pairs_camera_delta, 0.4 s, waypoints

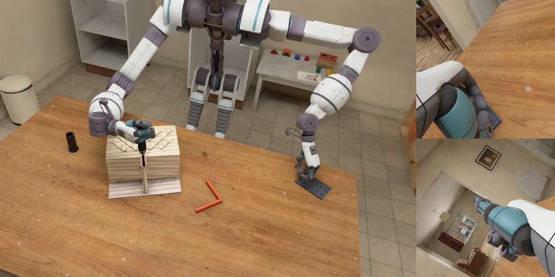R -181 -46 1234, 95 -20 23, 31 62 -72, 0, tips 86 116 98, 32 55 88, 7 48 76. L 440 173 1542, -20 76 62, -44 -64 63, 0, tips 24 -46 133, 27 -70 136, 9 -54 93. Base. Camera 1150, 8 -75 -65

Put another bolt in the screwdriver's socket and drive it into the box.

R: position x=+0 y=+2 z=+1 rotation rx=+0.6 ry=+0.3 rz=-0.3 thumb thumb_x=-2 thumb_y=+1 thumb_z=+1 index index_x=+0 index_y=+0 index_z=-4 middle middle_x=+0 middle_y=+3 middle_z=-4 | L: position x=+41 y=+13 z=+17 rotation rx=+0.0 ry=-1.5 rz=-2.1 thumb thumb_x=+0 thumb_y=+0 thumb_z=+0 index index_x=+0 index_y=+1 index_z=+0 middle middle_x=-1 middle_y=-1 middle_z=+0 | base forward=+0 left=+0 turn_left=+0.0
